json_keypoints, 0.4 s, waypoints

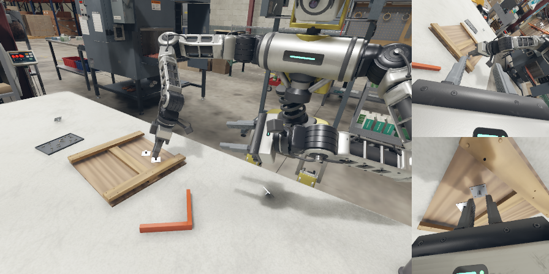R 408 -370 42, 24 -25 -94, 71 71 0, 23. L 423 -71 221, 10 -97 -22, -80 -21 56, 53. Base. Camera 861 148 481, -73 -48 -48, -57 82 4
{"right": {"points": [378.8, -340.6, 154.7, 392.9, -385.3, 42.2, 423.0, -355.2, 42.0]}, "left": {"points": [410.4, 45.7, 247.4, 393.3, -78.4, 241.5, 452.2, -62.9, 200.7]}, "base": [0.0, 0.0, 0.000]}

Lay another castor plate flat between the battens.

{"right": {"points": [377.8, -340.8, 184.9, 391.8, -385.6, 72.4, 421.9, -355.5, 72.2]}, "left": {"points": [373.6, 50.8, 311.1, 345.6, -63.6, 267.8, 397.8, -36.3, 224.1]}, "base": [-0.1, 0.0, 0.000]}
